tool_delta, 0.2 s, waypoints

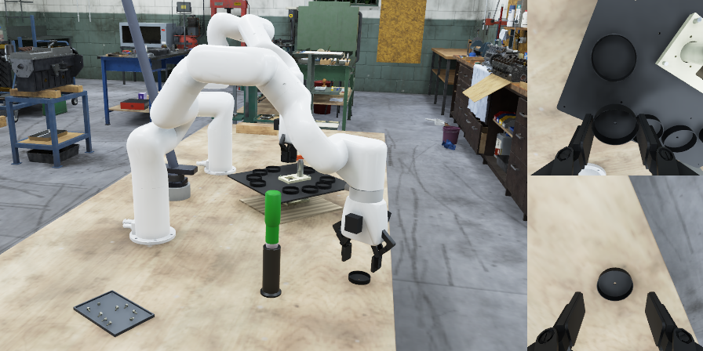R 238 539 1108, 0 100 0, 74 0 -67, 71. L 97 457 1745, -1 100 1, -46 1 -89, 51. Camera 596, 1 29 96, 100 -2 0

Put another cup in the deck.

R500500500 L509509512499501500491
